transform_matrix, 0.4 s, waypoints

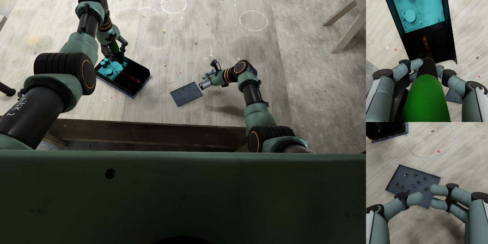R 606 -89 94, 31 60 -74, 80 -59 -14, 9, tips 0 -14 129, 12 12 131, -12 12 131. L 664 296 204, -1 2 -100, 64 -77 -2, 20, tips 0 21 145, 12 -14 146, -12 -17 146. Base. Camera 110 0 830, 36 0 -93, 1 -100 0
right matrix: 0.518 0.797 0.311 0.606 0.543 -0.587 0.600 -0.089 0.661 -0.141 -0.737 0.094; gripper: 0.009; thumb: 0.000 -0.014 0.129; index: 0.012 0.012 0.131; middle: -0.012 0.012 0.131
left matrix: 0.767 0.641 -0.008 0.664 0.641 -0.767 0.017 0.296 0.005 -0.018 -1.000 0.204; gripper: 0.020; thumb: 0.000 0.021 0.145; index: 0.012 -0.014 0.146; middle: -0.012 -0.017 0.146
base: 0.000 0.000 0.000

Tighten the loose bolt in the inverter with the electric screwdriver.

right matrix: 0.518 0.797 0.311 0.606 0.543 -0.587 0.600 -0.089 0.661 -0.142 -0.737 0.094; middle: -0.012 0.012 0.130
left matrix: 0.768 0.641 -0.011 0.662 0.641 -0.767 0.018 0.295 0.003 -0.021 -1.000 0.198; gripper: 0.005; thumb: 0.000 -0.009 0.129; index: 0.012 0.009 0.135; middle: -0.012 0.011 0.132
